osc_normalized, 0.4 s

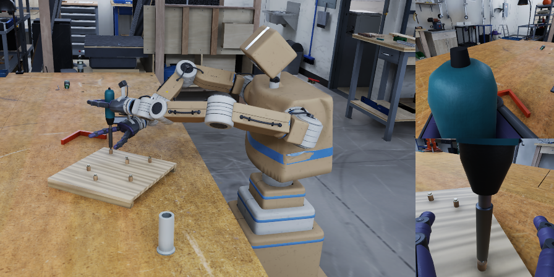R 690 -17 847, 80 56 -21, 57 -82 0, 126, tips 0 -75 146, 0 74 147. L 702 -85 978, 67 -74 -7, -74 -68 1, 0, tips 0 -23 143, 0 -30 157. Base. Camera 707 1523 1440, -24 -91 -35, -97 23 5

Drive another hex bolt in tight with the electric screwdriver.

[0.000, 0.000, 0.000, 0.000, 0.000, 0.000, -1.00, 0.000, 0.000, 0.000, 0.000, 0.000, 0.000, 0.001, 0.002, -0.015, 0.000, 0.000, 0.000, 1.00, 0.000, 0.000, 0.000, 0.000, 0.000, 0.000, 0.000, 0.000, 0.000]
